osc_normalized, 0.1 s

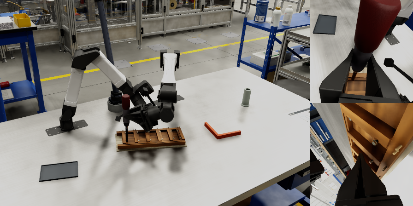R 334 -5 48, 82 13 -56, -57 7 -82, 0. L 344 -110 170, -45 -81 -36, -87 49 -1, 29. Camera 1417 -640 873, -75 47 -48, 52 85 2

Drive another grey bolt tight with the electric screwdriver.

[0.000, 0.000, 0.000, 0.000, 0.000, 0.000, 0.99, 0.003, -0.002, 0.000, 0.003, 0.005, 0.004, 0.49]
